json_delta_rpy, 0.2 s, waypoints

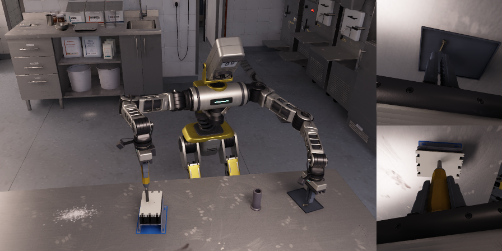R 485 -453 1015, 0 -1 -100, -100 -4 0, 28. L 589 261 801, 0 -1 -100, -100 -6 0, 7. Base. Camera 1625 -582 1864, -84 23 -49, 26 97 0

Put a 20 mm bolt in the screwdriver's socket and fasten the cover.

{"right": {"position": {"x": 0.7, "y": -0.8, "z": -4.5}, "rotation": {"roll": 0.2, "pitch": 0.1, "yaw": 0.0}, "grip": 0.00}, "left": {"position": {"x": 0.4, "y": 0.0, "z": -0.2}, "grip": 0.08}}
